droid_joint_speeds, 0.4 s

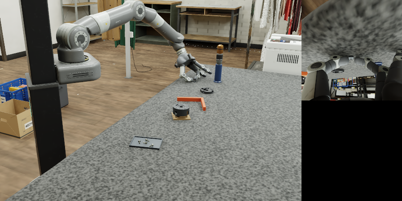R joints -22 70 -2 55 -59 74 10, 784 109 768, 18 -55 -82, 97 21 8, 13, tips 0 -19 158, 30 125 157, 0 17 160, -30 122 159. Torso joints 707. Base. Camera -204 -1452 1339, 38 85 -36, 91 -41 0

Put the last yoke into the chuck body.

[0.00, 0.00, 0.00, 0.00, 0.00, 0.00, 0.00, 0.98, 0.000, 0.013, -0.001, 0.000, 0.006, -0.002, 0.000, -0.012, 0.000, 0.000, 0.000, 0.000, 0.000, 0.000, 0.000, 0.000]
